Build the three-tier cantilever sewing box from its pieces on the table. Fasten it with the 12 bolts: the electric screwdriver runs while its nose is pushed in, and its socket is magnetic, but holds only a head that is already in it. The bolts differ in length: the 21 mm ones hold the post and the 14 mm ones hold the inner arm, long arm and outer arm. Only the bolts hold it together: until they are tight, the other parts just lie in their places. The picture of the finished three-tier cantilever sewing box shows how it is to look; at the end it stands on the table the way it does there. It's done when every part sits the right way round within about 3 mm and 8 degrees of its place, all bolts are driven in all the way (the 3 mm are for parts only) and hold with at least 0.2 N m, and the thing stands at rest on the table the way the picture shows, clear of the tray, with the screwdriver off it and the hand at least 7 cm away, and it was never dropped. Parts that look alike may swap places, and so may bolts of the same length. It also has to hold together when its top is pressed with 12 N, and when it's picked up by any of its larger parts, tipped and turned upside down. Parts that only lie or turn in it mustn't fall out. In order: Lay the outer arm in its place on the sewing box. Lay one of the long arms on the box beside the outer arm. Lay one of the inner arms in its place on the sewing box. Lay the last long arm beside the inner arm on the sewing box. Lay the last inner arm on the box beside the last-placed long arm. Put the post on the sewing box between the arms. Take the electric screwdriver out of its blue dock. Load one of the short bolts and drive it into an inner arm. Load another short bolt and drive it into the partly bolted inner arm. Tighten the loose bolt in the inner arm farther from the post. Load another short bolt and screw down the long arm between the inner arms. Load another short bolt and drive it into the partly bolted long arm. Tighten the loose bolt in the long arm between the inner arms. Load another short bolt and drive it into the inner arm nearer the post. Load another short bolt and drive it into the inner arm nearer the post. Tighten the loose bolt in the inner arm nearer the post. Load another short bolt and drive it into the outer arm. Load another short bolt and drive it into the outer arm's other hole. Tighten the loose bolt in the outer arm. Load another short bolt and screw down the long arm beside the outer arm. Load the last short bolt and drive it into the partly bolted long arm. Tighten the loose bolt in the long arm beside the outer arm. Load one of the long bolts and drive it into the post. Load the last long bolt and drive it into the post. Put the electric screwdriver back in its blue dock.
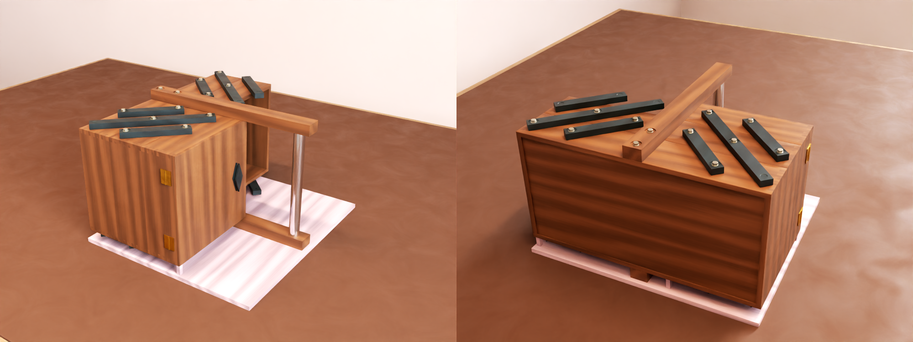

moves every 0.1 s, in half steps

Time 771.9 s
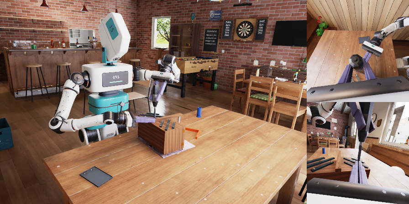C517 R505618537595516526526501404002e366626526 L496586536465582455419498558034e538568632

hold
L500502502
L500500502
L500498500
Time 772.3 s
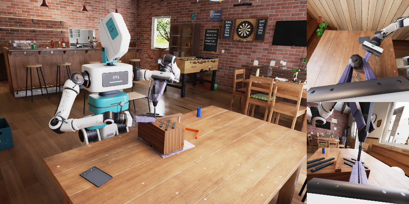C517 R505618538595516526526500404001e366626526 L497586536465582455419498558034e538567632

hold
L498500500
hold
hold
hold
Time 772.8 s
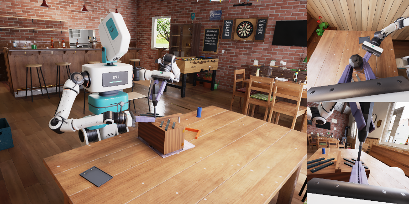C517 R505618538595515526526500404001e366626526 L496586536466583455419498558034e538567632

hold
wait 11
R500498500500500498500
hold
R500498500500500500514
